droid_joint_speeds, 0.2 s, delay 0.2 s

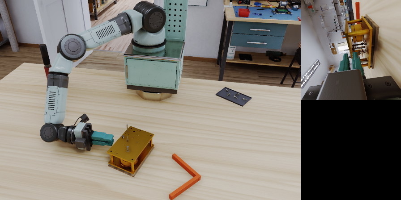R joints 47 95 30 64 35 88 -54, 469 -82 69, 1 100 1, 0 1 -100, 11. Camera 1126 196 719, -81 -16 -56, -19 98 0

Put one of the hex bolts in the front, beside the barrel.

[0.06, -0.22, 0.04, 0.29, 0.04, -0.09, 0.01, 0.88]
